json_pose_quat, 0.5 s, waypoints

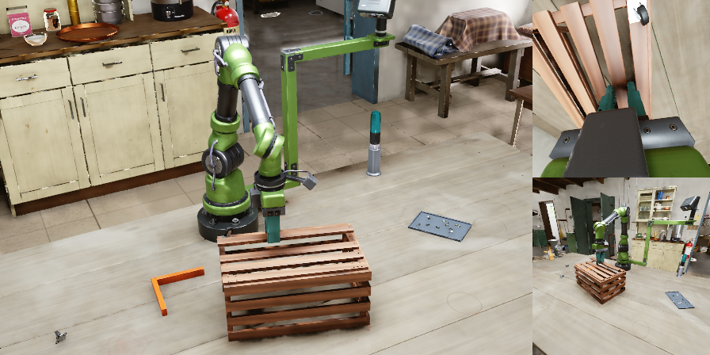R 345 -21 176, 0 0 -100, -95 31 0, 23. Camera 1514 -548 981, -81 36 -46, 42 90 -4
{"arm": {"position": [0.345, -0.021, 0.176], "rotation": [0.001, 0.587, -0.809, 0.001], "gripper": 0.023}}

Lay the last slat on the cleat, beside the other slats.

{"arm": {"position": [0.345, -0.020, 0.167], "rotation": [0.001, 0.589, -0.808, 0.001], "gripper": 0.000}}
